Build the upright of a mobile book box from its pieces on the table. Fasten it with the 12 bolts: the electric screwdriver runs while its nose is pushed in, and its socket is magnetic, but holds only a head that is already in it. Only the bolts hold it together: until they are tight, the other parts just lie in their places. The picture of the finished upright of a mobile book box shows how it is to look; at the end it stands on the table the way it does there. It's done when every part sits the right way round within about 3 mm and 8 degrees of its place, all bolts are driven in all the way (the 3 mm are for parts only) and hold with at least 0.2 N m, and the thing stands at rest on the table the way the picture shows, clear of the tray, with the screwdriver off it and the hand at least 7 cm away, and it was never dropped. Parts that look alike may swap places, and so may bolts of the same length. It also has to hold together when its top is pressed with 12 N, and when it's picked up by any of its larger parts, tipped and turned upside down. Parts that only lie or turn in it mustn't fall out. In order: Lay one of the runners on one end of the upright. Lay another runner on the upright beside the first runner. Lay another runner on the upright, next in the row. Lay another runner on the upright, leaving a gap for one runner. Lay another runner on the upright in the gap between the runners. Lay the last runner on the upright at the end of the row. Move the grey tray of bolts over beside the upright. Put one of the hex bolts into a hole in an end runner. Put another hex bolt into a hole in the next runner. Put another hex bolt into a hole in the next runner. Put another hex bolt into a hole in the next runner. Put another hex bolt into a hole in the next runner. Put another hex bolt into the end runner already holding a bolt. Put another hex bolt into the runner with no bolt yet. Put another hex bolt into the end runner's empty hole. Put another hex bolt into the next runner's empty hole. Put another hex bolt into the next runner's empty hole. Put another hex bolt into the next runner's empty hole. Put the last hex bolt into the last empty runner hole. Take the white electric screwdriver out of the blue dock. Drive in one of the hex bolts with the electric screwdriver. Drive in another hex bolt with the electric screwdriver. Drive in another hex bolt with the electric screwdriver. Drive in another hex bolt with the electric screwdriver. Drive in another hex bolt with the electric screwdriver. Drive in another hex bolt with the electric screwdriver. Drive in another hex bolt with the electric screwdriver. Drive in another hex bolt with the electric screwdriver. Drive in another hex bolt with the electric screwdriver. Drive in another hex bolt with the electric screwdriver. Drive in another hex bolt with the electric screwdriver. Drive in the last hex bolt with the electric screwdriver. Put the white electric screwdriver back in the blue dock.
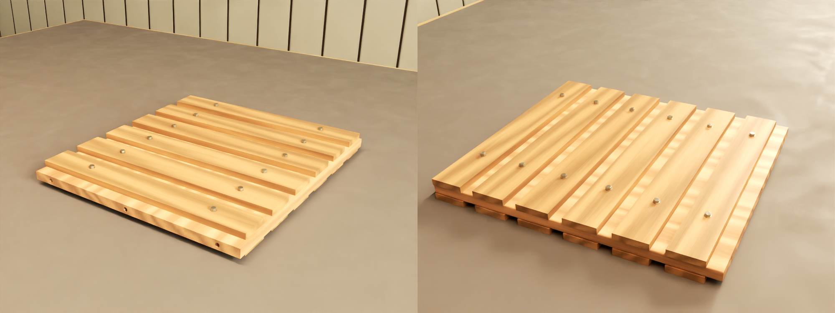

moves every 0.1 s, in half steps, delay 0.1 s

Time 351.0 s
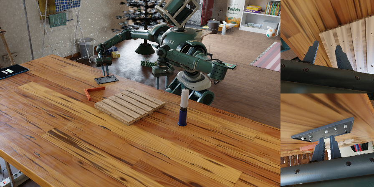C527 R442704713523563426595500530014e476655811 L531680618501600500404501473042e595637581

R506512496
R504514498
R502512498
R500510498
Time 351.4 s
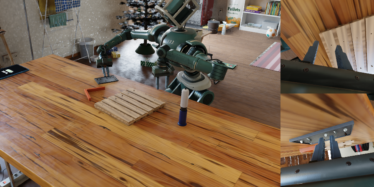C527 R443707713523563426596500529014e476656811 L531680618501600500404501473042e595637581

R500508500
R500506500
R500504500
hold
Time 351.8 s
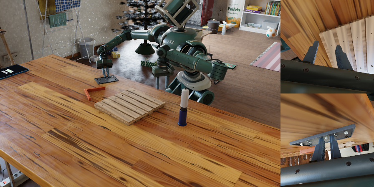C527 R443708712523563426596500529014e476656811 L531680618501600500404501473042e595637581

hold
R500502500500500500486
hold
hold
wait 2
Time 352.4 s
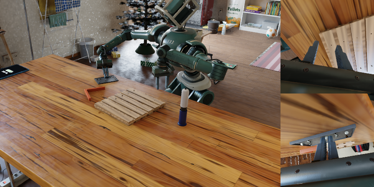C527 R443708712522563426596500529006e476656811 L531680618501600500404501473042e595637581

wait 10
R500498500
R500482500
R500460494500498504500
R501446472497488518500e488476491
R506446446497476532500
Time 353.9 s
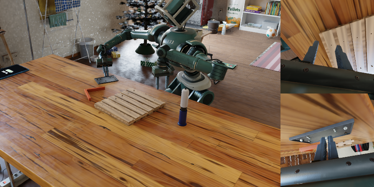C527 R443704712522563426596501529006e476655811 L531680618501600500404501473042e595637581

R511464424498466546500
R514484413498458554500
R514496407498454556500
R512498406498454556500
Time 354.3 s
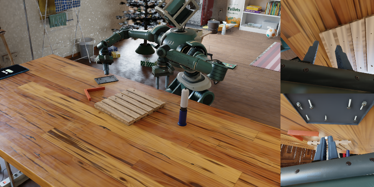C527 R445696697519569430580530551006e469652802 L531680618501600500404501473042e594638581

R512498406500454554500
R512498408500452554500
R514500411502450552500
R516498413502450552500e480482411
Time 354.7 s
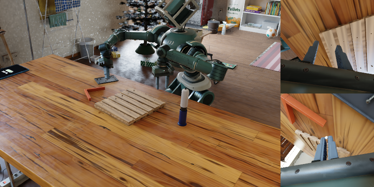C527 R448696677514575435539556573006e462651785 L531680618501600500404501473042e594638581

R514498409504450552500 Le502496500
R512500406504450550500e490482399
R514500409506448548500
R516490409506446548500
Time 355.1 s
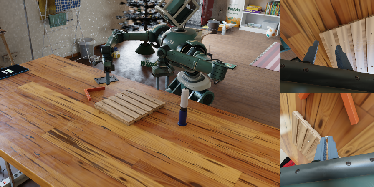C527 R451697657507581442486559580006e458648764 L531681618502600500404502473042e595637581

R516496411508446546500
R514496411508446546500
R516496411510444544500
R516498413510446542500
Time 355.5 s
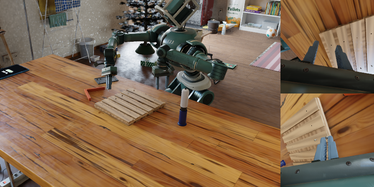C527 R454695637501585448436541566006e461644741 L531680618501600500404501473042e595636581

R511506422508452536500
R507516438507460528500
R504526464505476516500
R501530486502492508500
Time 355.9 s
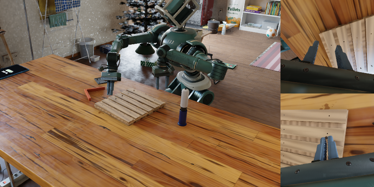C527 R456696620495588453409515538006e470644721 L531680618501600500404501473042e595636581

R498522498
R498510500
hold
R500502500
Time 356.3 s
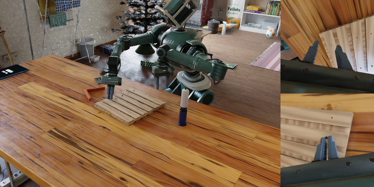C527 R456701619494588454407512535006e471646719 L531680618501600500404501473042e595636581

hold
hold
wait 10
R502504498
R502508498
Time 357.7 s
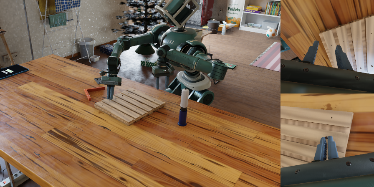C527 R456701619494588454407512535006e471647719 L531680618501600500404501473042e595636581

hold
R500504500
R500504500
R500504500
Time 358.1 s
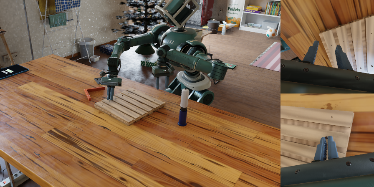C527 R456702618494588454407512535006e472647718 L531680618501600500404501473042e595636581

R500504500
hold
R500504500
R498504500
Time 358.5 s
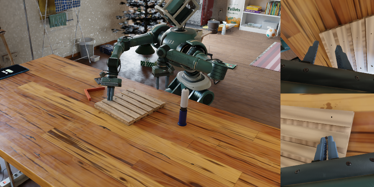C527 R456703618494588454407512535006e472648718 L531680618501600500404501473042e595636581

hold
hold
hold
hold
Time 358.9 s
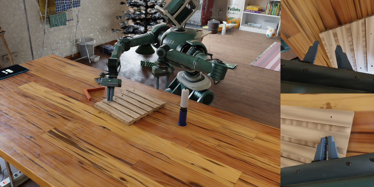C527 R456704618494588454407512535006e472648718 L531680618501600500404501473042e595636581

hold
hold
hold
hold
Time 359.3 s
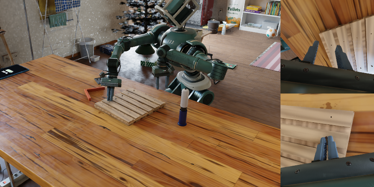C527 R456704618494588454407512535006e472648718 L531680618501600500404501473042e595636581

hold
hold
hold
hold
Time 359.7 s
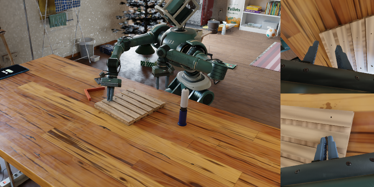C527 R456703618494588454407512535006e472648718 L531680618501600500404501473042e595636581

hold
hold
hold
hold
hold
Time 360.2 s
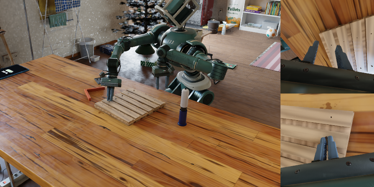C527 R456703618494588454407512535006e472648718 L531680618501600500404501473042e595636581

hold
hold
hold
hold
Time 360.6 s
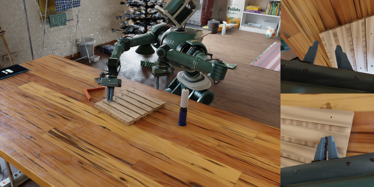C527 R456703618494588454407512535006e472648718 L531680618501600500404501473042e595636581

hold
hold
hold
R500502500
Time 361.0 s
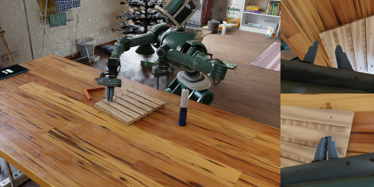C527 R456703618494588454407512535006e472648718 L531680618501600500404501473042e595636581

R500504500500500500514
R500502500500500500508
hold
hold
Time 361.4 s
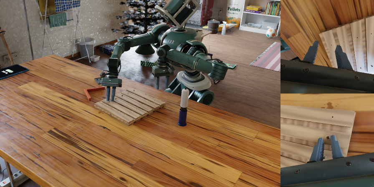C527 R457703618494588454407512535019e472648718 L531680618501600500404501473042e595636581

R496504502
hold
R500500500
R500484502
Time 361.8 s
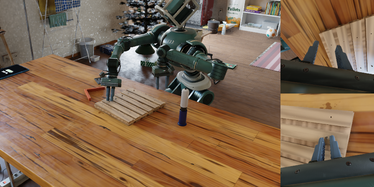C527 R456703618494588454407512535014e472648718 L531680618501600500404501473042e595636581

R502466508500504496497
R500458536497520484500
R499466564491536472500
R496484586490546462500
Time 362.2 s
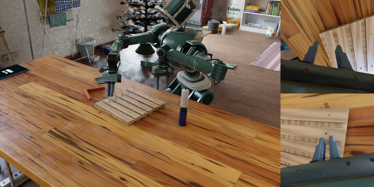C527 R456697624496588453412520544011e469645722 L531680618501600500404501473042e595636581

R498496596490550456500
R496504600492552454500
R496506600494552452500e477510611
R496504598496552450500
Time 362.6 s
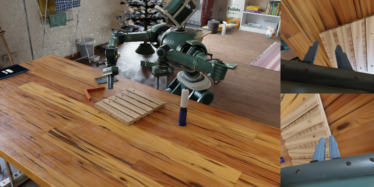C527 R455696644505584446445547569011e460646746 L531680618501600500404501473042e595637581

R496502596498552450500
R494504598498550450500
R494506600498548448500
R496504600500548448500
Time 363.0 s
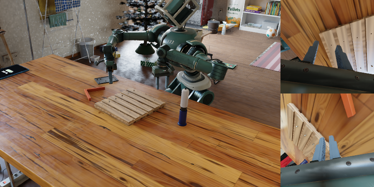C527 R454696665514579441495560580011e458648769 L531680618501600500404501473042e595637581

R498502598502546448500
R498500596504546446500
R496502596506546444500e534502586
R496502598506544446500
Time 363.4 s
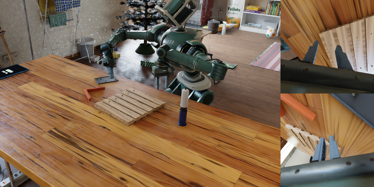C527 R454696686522573436546550573011e464652791 L531680618501600500404501473042e595637581

R496502598508542446500
R494502598508540444500
R494506592508538446500
R495520576510530456500e534498542
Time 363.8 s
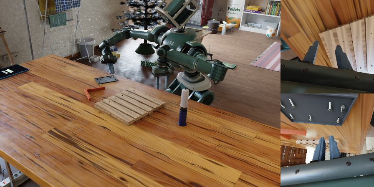C527 R453697708530566431581520555011e473652808 L531680618501600500404501473042e595638581

R498532554507520468500
R499536530505512482500
R499530512
R500516502
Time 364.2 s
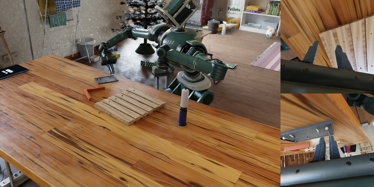C527 R452703718533563430590500543011e479653814 L531680618501600500404501473042e595637581

hold
R500500500500500500500
hold
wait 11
R504504500500490500500
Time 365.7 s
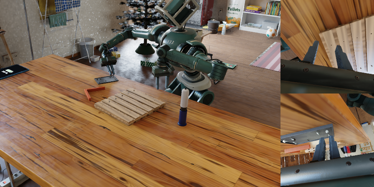C527 R452704718533563430590500543011e479653814 L531680618501600500404501473042e595637581

R508510500500480500500
R508512500500482500500
R504510500
R502508502
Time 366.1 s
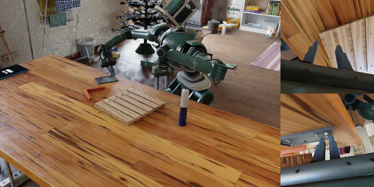C527 R453706718540563434586500552011e477655812 L531680618501600500404501473042e595637581

R500506500
hold
R500502498
R498502498
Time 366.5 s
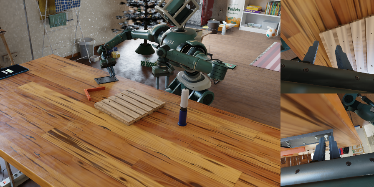C527 R454707718541563434585500552011e477655812 L531680618501600500404501473042e595637581

hold
R496500498
R494500496
R496502498
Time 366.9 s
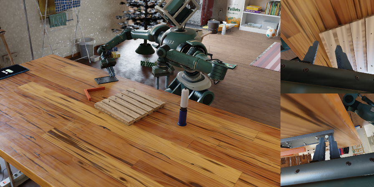C527 R453707718541563434585500552011e476655811 L531680618501600500404501473042e595637581

R500504500
R502506502
R502506502
hold
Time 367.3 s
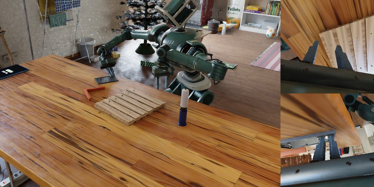C527 R453708717541563434585500552011e476656811 L531680618501600500404501473042e595637581

hold
R500504502500500500489
hold
hold
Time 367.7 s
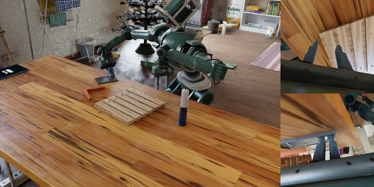C527 R453708717540563434585501552007e476656811 L531680618501600500404501473042e595637581

hold
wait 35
R502500500 L496500500
R502482500 L484500495
R504462494500496502500 L469500487
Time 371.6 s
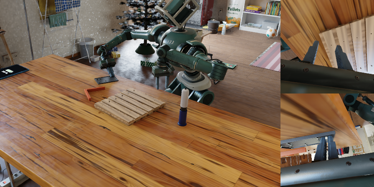C527 R453708718540563434585500552006e476656811 L531680618501600500404501473042e594637581

R517446477495488514500 L447502478
R534446457489478526500 L431502471
R547464436484466537500e483488481 L431500471
R555486420482458545500 L439498473
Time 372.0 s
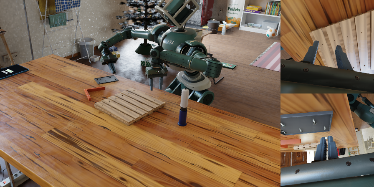C527 R457698713540565435580511559006e476653811 L520680613502600500404502473042e586633580

R560496416480454549500 L455500480
R559498420480452549500 L468500489
R559498420480452547500 L484500495
R561498421482452547500e465496432
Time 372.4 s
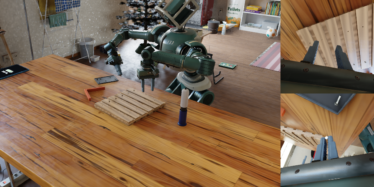C527 R469696696537570439546544577006e469653802 L510680609502600500404502473042e578631580

R561498421482452547500
R559496420482452545500
R559498420484450545500
R561498421486450545500
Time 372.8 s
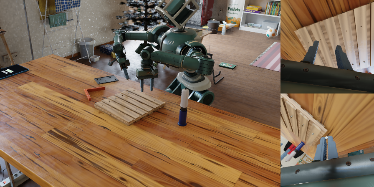C527 R483696678534574442497563578006e462653785 L510680609501600500404501473042e578631580

R561498421486448545500e483482395
R563498421484448543500
R564498419486448543500
R562496419486446543500
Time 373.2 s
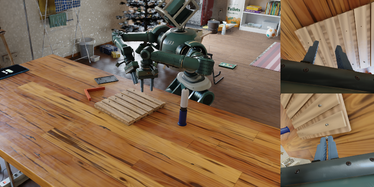C527 R496696661530579446447561559006e458650763 L510680609501600500404501473042e578631580

R559494420486446541500
R557494422488446542500
R557494420488444542500e535470393
R557496420490446538500
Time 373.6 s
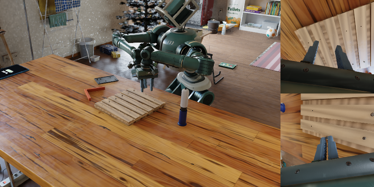C527 R509695643525583450412542524006e462646738 L510680609501600500404501473042e578631580

R551506432491452534500
R540518450493462526500
R521524471495478514500
R509528488498492506500
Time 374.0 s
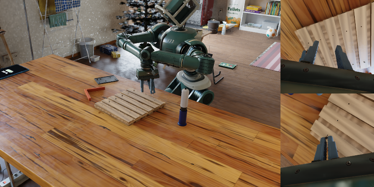C527 R520696628522586453402518488006e471642720 L510680609501600500404501473042e578629580

R502520496
R500510500
R500504500
R500502500
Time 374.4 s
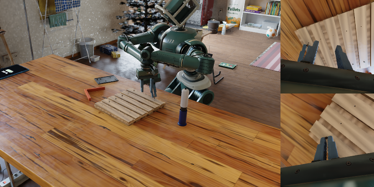C527 R521700627521586453402515484006e472644718 L510680609501600500404501473042e578629580

hold
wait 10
R500504502
R502506502
R502508502
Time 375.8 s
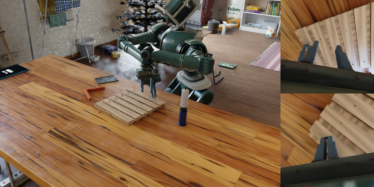C527 R521701627521586453402515484006e472645718 L510680609501600500404501473042e578629580

R502506502
R500506502
R500504500
R500504500
